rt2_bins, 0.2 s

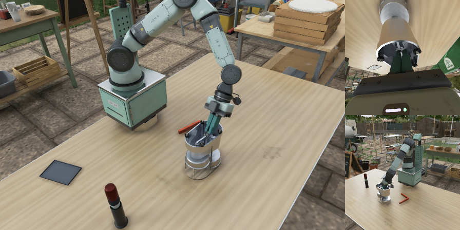R 455 -16 185, -3 -50 -86, 99 -11 3, 6. Camera 862 -647 848, -54 57 -62, 75 66 -5

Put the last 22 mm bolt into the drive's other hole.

0 129 128 126 128 128 128 255
